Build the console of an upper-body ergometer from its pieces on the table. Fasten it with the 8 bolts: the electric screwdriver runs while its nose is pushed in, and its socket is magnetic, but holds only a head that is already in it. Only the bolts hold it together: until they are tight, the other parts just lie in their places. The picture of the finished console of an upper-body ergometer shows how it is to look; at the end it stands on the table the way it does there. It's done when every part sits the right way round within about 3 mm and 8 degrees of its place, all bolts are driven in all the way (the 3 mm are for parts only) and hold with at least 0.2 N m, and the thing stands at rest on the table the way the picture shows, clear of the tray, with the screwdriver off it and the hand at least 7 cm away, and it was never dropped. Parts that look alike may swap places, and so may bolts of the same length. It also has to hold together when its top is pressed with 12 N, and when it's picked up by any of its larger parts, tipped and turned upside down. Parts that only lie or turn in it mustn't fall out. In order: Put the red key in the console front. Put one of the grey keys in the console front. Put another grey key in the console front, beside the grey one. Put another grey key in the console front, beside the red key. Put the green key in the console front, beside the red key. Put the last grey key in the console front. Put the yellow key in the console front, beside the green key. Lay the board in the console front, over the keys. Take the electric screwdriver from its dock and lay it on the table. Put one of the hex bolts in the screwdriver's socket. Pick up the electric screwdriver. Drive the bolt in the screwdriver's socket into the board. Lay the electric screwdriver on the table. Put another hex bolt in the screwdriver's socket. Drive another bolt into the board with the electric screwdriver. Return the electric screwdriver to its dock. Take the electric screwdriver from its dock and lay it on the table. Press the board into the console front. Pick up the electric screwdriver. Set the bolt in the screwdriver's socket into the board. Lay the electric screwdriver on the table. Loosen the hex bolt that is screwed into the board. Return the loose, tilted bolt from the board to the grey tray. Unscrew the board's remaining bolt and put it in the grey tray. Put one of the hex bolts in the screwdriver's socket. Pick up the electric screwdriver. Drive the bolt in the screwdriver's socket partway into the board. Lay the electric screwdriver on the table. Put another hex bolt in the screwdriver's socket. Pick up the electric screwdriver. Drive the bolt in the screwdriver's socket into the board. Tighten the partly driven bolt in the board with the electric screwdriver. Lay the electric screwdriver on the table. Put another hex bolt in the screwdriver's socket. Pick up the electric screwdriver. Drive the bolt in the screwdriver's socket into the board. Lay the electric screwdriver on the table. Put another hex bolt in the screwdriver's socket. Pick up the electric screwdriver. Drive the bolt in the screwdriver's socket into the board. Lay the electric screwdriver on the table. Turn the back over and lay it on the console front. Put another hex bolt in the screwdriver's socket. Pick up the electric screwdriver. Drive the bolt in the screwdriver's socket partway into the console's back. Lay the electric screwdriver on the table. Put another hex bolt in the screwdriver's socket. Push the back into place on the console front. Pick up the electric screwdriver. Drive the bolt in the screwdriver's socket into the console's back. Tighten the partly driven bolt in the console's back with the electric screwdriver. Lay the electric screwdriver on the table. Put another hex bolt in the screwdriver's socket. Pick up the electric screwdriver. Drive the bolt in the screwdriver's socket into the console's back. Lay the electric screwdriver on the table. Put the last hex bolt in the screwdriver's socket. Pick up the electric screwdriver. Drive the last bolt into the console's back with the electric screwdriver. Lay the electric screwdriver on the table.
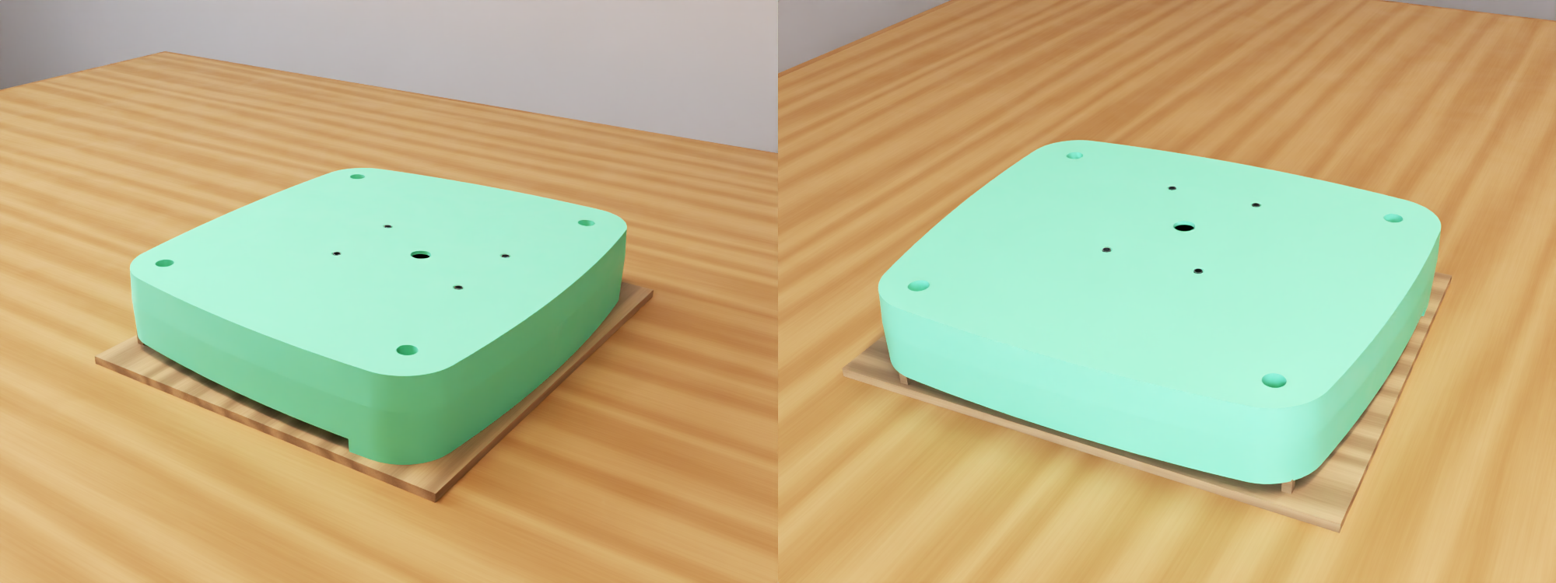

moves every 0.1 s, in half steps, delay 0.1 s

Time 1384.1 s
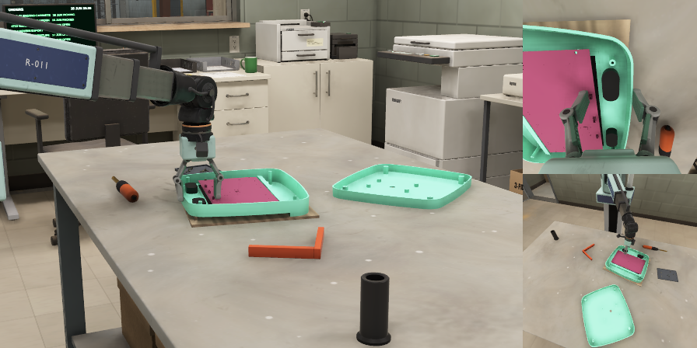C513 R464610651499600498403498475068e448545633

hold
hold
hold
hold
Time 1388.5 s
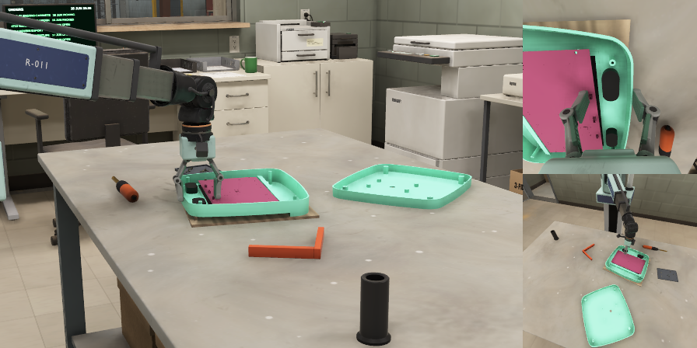C513 R464610651499600498403498475068e448545633

hold
hold
hold
R500500500500500500514
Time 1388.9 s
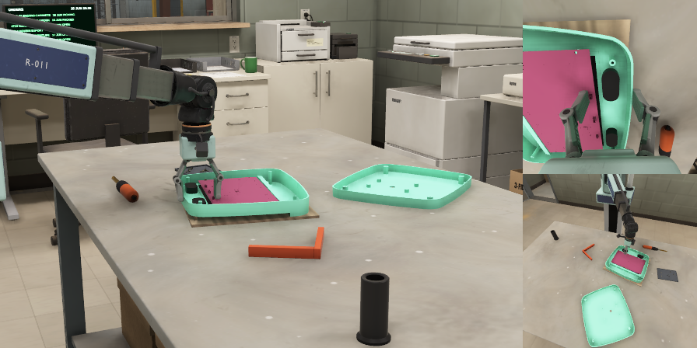C513 R464610651499600498403498475068e448545633

R500500500500500500511
hold
hold
hold
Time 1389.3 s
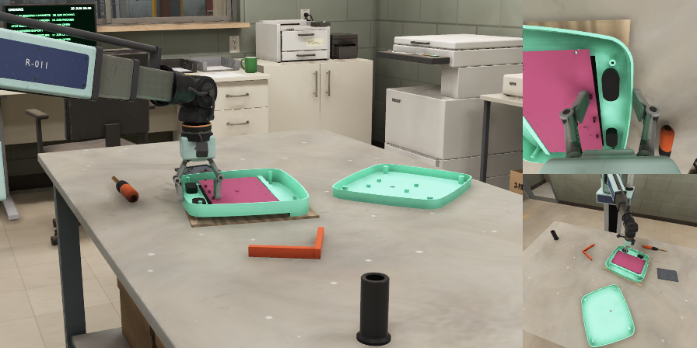C513 R464610651499600498403498475068e448545633

hold
hold
hold
hold
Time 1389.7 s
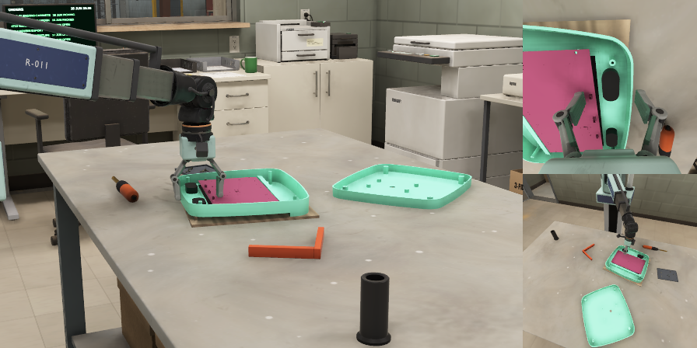C513 R464610651499600498403498475080e448545633

hold
hold
hold
hold
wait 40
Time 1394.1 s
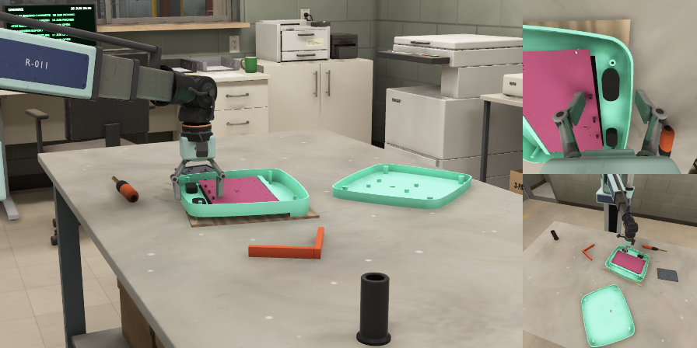C513 R464610651499600498403498475080e448545633

hold
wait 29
R500498500
R500486500
R503470501500500500473
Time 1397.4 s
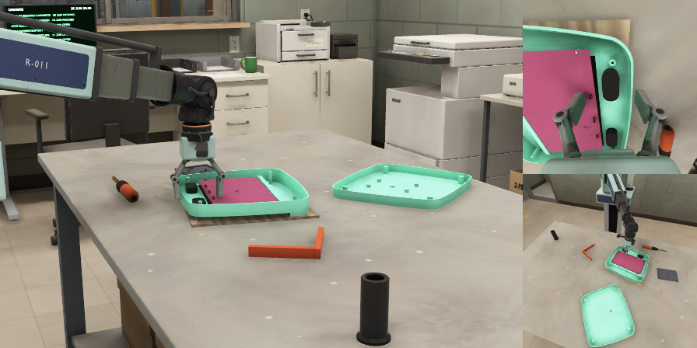C513 R464610651499600498403498475080e448545633

R511468502
R521474505500500500460
R530484505500500500460
R535492508500500500460
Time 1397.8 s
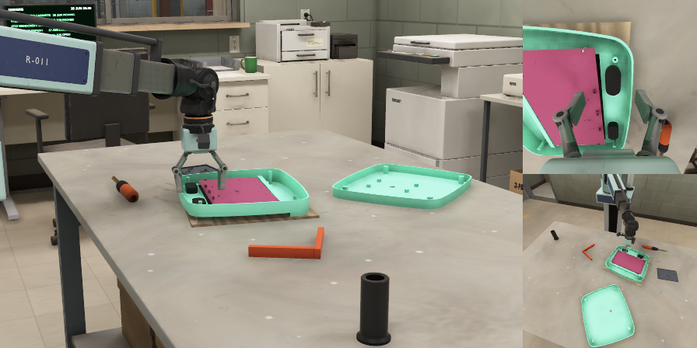C513 R466605651499600498403498475080e449541633

R531500507500502500460
R524508506500502500460
R515516505500500500470
R508522503
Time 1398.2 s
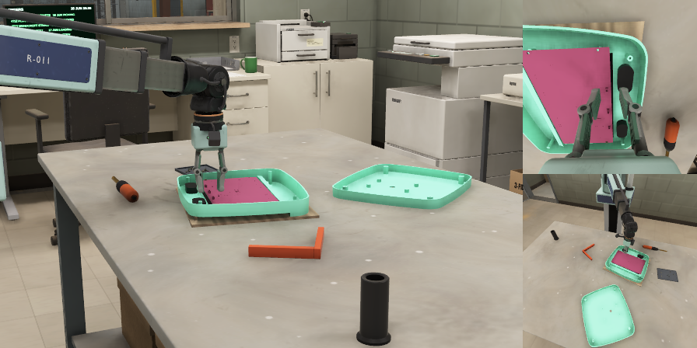C513 R471605652499600498403498476018e454541635

R503524501
R500520500
R500512500
R500506500
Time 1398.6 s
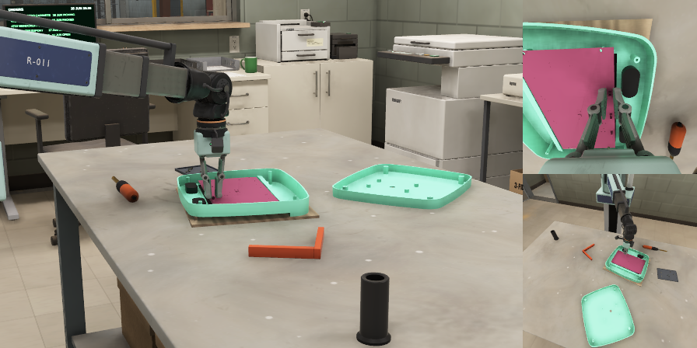C513 R472609652499600499403498475010e455544635

hold
R500500500500500500490
hold
hold
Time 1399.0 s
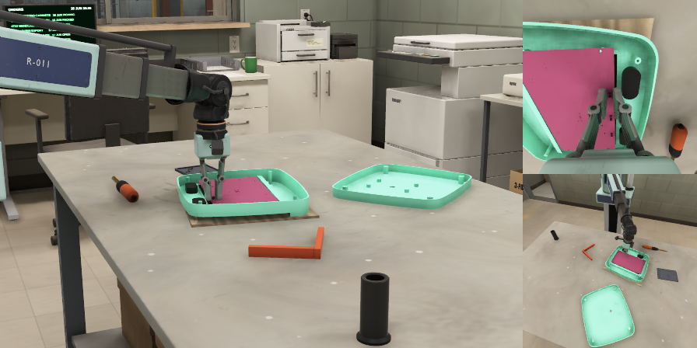C513 R472609652499600499403498475010e455545635

hold
hold
hold
hold
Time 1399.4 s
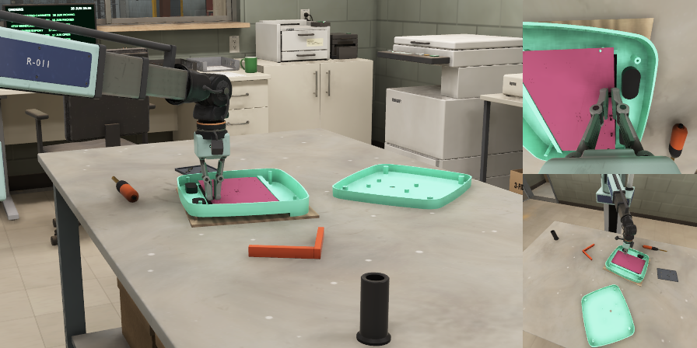C513 R472609653499600499403498476005e455545635

hold
hold
hold
hold
